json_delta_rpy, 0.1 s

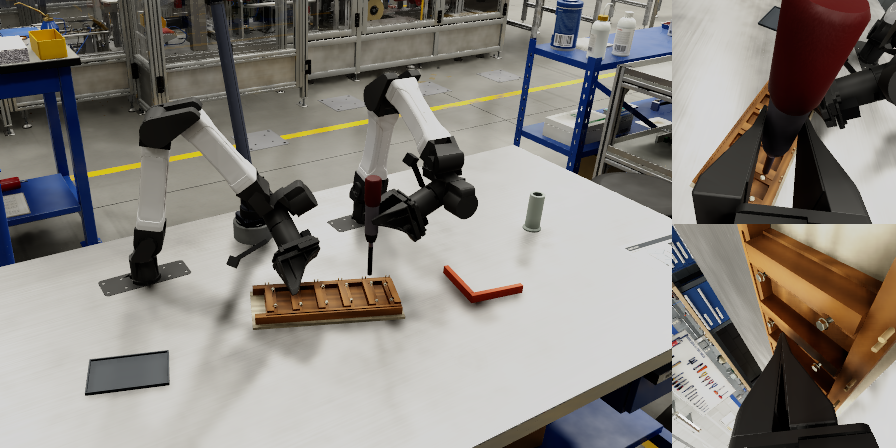R 326 -61 44, 82 6 -57, -58 12 -81, 0. L 368 107 198, -4 -93 -38, -100 5 0, 29. Camera 1417 -640 873, -75 47 -48, 52 85 2

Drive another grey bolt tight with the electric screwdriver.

{"left": {"grip": 0.26}}
